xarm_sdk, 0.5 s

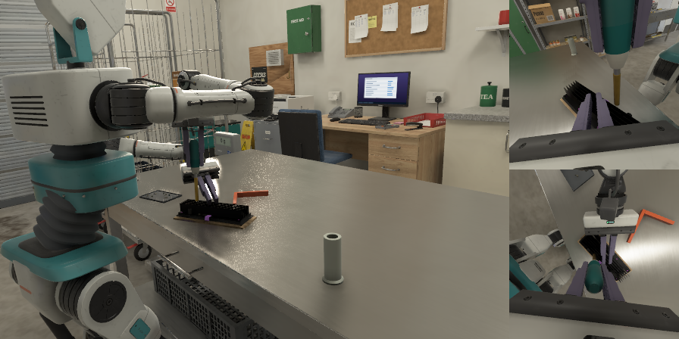R 371 -84 195, -5 0 -100, 75 -65 -4, 30. L 397 -122 67, -45 -77 -46, -86 50 0, 12. Base. Camera -490 -983 472, 77 59 -25, 59 -80 -6
right.set_servo_cartesian([371.0, -83.9, 194.6, -177.6, 1.8, 49.1])
right.set_gripper_position(201)
left.set_servo_cartesian([396.9, -121.8, 67.4, -179.7, -62.6, -120.5])
left.set_gripper_position(78)
base.move(0.0, 0.0, 0.0)

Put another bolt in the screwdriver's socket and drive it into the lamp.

right.set_servo_cartesian([379.4, -78.2, 196.0, -176.6, 2.2, 43.6])
right.set_gripper_position(0)
left.set_servo_cartesian([399.7, -116.9, 90.0, -179.7, -62.5, -120.5])
